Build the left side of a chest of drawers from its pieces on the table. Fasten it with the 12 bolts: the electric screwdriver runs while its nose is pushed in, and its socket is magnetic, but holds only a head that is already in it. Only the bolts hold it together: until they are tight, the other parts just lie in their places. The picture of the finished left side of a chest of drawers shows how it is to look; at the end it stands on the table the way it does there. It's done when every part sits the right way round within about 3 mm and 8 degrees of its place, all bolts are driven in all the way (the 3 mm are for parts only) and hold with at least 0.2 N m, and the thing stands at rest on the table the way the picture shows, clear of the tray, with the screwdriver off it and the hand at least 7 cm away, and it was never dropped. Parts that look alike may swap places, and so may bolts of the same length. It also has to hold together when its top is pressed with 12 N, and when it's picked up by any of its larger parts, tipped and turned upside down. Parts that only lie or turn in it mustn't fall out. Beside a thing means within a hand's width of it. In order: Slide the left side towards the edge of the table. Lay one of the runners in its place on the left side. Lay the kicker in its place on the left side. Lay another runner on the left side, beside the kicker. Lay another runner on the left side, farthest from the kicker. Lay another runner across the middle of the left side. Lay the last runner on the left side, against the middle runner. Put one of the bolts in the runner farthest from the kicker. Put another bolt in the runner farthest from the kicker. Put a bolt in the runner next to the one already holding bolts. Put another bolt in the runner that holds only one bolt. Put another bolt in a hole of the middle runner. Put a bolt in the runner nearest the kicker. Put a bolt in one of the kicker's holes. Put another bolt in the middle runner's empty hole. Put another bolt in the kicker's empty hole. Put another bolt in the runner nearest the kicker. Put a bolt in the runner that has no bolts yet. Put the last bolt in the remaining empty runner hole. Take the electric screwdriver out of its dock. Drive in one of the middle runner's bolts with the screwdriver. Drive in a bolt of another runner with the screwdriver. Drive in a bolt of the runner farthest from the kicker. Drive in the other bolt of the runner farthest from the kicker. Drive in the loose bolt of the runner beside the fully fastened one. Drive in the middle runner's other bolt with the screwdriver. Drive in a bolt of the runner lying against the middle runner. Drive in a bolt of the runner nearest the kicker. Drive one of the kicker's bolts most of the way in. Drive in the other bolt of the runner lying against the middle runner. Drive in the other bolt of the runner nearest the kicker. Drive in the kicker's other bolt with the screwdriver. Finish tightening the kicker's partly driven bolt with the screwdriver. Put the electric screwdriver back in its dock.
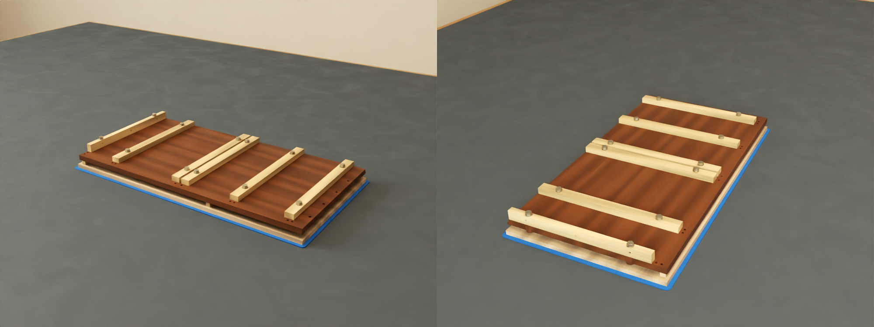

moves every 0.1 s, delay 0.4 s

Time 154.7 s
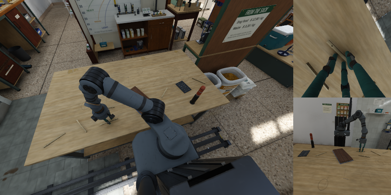C556 R418697326500600500538500407034e447572319

R500500500
hold
hold
hold
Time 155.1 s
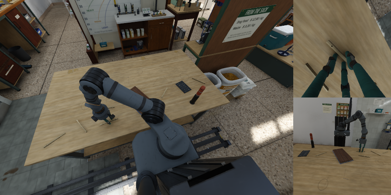C556 R418698326499600500538500407034e446572320

hold
hold
hold
hold
hold
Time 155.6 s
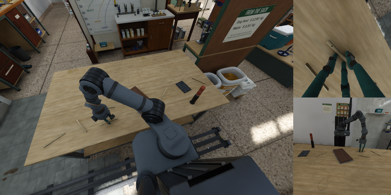C556 R418698326499600500538500407034e447572319

hold
R500500500500500500480
hold
hold
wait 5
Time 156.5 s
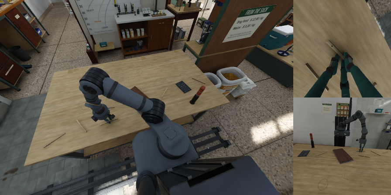C556 R418698326499600500538500407019e447572319

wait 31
R500499500
R500492500
R502483499499500500500
R510474498496501500500
R519468497491503500500
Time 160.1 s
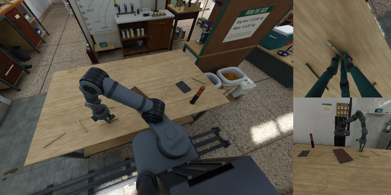C556 R418698326499600500538500407018e447572319

R529467495481506500500
R535467491472508500500
R537468490465509500500
R536468491462509499500
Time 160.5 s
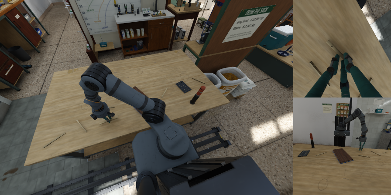C556 R423687326499600495536496407018e455564321

R533469492460509498500
R533470492459509497500
R533471492458508496500
R532472493458506495500
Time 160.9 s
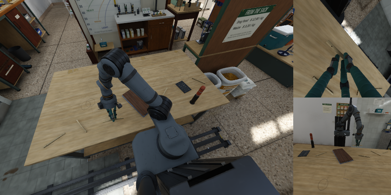C556 R440672321496584446523449417018e471562339

R531474494458504494500
R530476494459503494500
R526479495462502495500
R522483496465500495500
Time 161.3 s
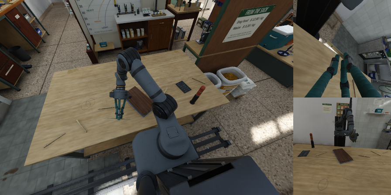C556 R452661318492547412513413453018e478577360

R516489498472499496500
R510494498480499497500
R505497498489500498500
R502499499
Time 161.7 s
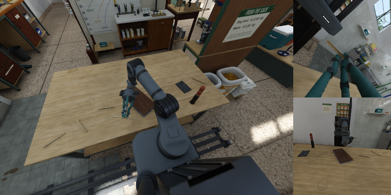C556 R463652316491494401505400505018e482601372

hold
hold
hold
hold
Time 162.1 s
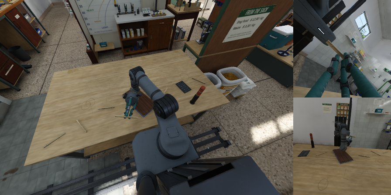C556 R466650316491476403502403524018e482612373

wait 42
R500500501502499499500
R500502504507499496500
R500504507513499491500
R500506513520499485500
R500508518525500480500
